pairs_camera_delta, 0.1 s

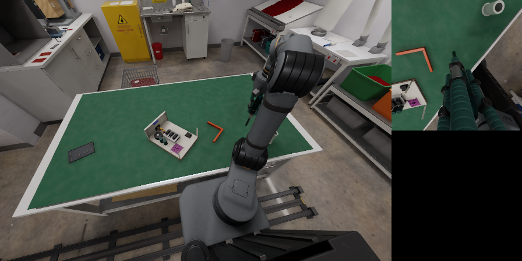R 307 -108 693, 1 60 80, 100 3 -3, 30. Base. Camera 771, 0 -60 -80

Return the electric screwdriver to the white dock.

position x=+50 y=+3 z=-4 rotation rx=-0.1 ry=+0.6 rz=-0.3 grip=-29
